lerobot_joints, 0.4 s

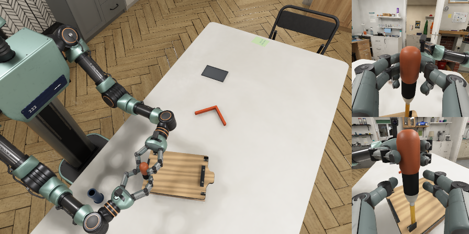R joints 37 5 60 90 -83 7, 645 -50 217, 17 98 -6, 99 -17 2, 43, tips 0 -31 145, 12 29 146, -12 30 146. L joints 37 -5 63 87 -77 10, 645 -37 261, 17 -98 5, -99 -17 1, 26, tips 0 21 144, 12 -22 146, -12 -22 146. Torso joints 671. Base. Camera 949 -234 1088, -32 46 -83, 86 51 -5
{"right_j1.pos": 37.0, "right_j2.pos": 4.8, "right_j3.pos": 60.3, "right_j4.pos": 89.5, "right_j5.pos": -83.2, "right_j6.pos": 6.7, "right_grip.pos": 34, "right_thumb_x.pos": 0.0, "right_thumb_y.pos": -30.8, "right_thumb_z.pos": 145.3, "right_index_x.pos": 11.5, "right_index_y.pos": 29.5, "right_index_z.pos": 146.3, "right_middle_x.pos": -11.5, "right_middle_y.pos": 29.6, "right_middle_z.pos": 146.3, "left_j1.pos": 37.1, "left_j2.pos": -5.2, "left_j3.pos": 63.3, "left_j4.pos": 86.7, "left_j5.pos": -77.5, "left_j6.pos": 10.1, "left_grip.pos": 21, "left_thumb_x.pos": 0.0, "left_thumb_y.pos": 21.4, "left_thumb_z.pos": 144.3, "left_index_x.pos": 11.5, "left_index_y.pos": -21.7, "left_index_z.pos": 146.0, "left_middle_x.pos": -11.5, "left_middle_y.pos": -22.0, "left_middle_z.pos": 145.9, "t1.pos": 671.2, "forward.pos": 0.0, "left.pos": 0.0, "turn_left.pos": 0.0}

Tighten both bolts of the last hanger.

{"right_j1.pos": 35.8, "right_j2.pos": 4.7, "right_j3.pos": 62.4, "right_j4.pos": 89.2, "right_j5.pos": -82.1, "right_j6.pos": 7.9, "right_grip.pos": 34, "right_thumb_x.pos": 0.0, "right_thumb_y.pos": -30.7, "right_thumb_z.pos": 145.2, "right_index_x.pos": 11.5, "right_index_y.pos": 29.5, "right_index_z.pos": 146.3, "right_middle_x.pos": -11.5, "right_middle_y.pos": 29.7, "right_middle_z.pos": 146.2, "left_j1.pos": 38.1, "left_j2.pos": -5.1, "left_j3.pos": 61.9, "left_j4.pos": 87.2, "left_j5.pos": -78.4, "left_j6.pos": 9.2, "left_grip.pos": 9, "left_thumb_x.pos": 0.0, "left_thumb_y.pos": -9.4, "left_thumb_z.pos": 128.6, "left_index_x.pos": 11.5, "left_index_y.pos": 5.2, "left_index_z.pos": 134.1, "left_middle_x.pos": -11.5, "left_middle_y.pos": 4.3, "left_middle_z.pos": 135.3, "t1.pos": 671.3, "forward.pos": 0.0, "left.pos": 0.0, "turn_left.pos": 0.0}
